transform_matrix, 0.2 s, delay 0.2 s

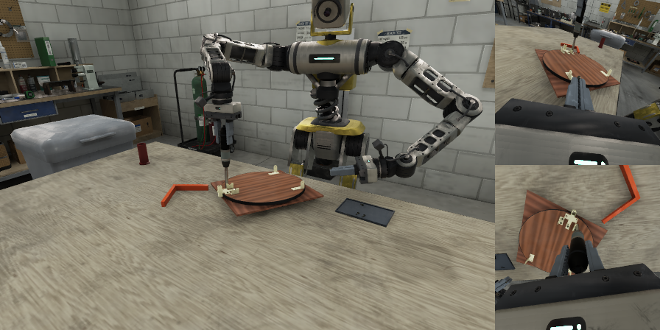R 525 -196 205, 2 0 -100, 0 -100 0, 30. L 390 131 98, 31 -94 -15, -95 -31 0, 2. Base. Camera 1280 328 481, -80 -47 -37, -49 87 -4
right matrix: 1.000 0.002 0.023 0.525 0.002 -1.000 0.003 -0.196 0.023 -0.003 -1.000 0.205; gripper: 0.030
left matrix: 0.048 -0.950 0.309 0.390 -0.143 -0.313 -0.939 0.131 0.989 0.001 -0.151 0.098; gripper: 0.002
base: 0.000 0.000 0.000

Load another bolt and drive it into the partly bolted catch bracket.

right matrix: 1.000 0.003 0.013 0.524 0.003 -1.000 0.025 -0.195 0.013 -0.025 -1.000 0.209; gripper: 0.000
left matrix: 0.049 -0.950 0.310 0.390 -0.144 -0.314 -0.939 0.131 0.988 0.001 -0.152 0.099; gripper: 0.000
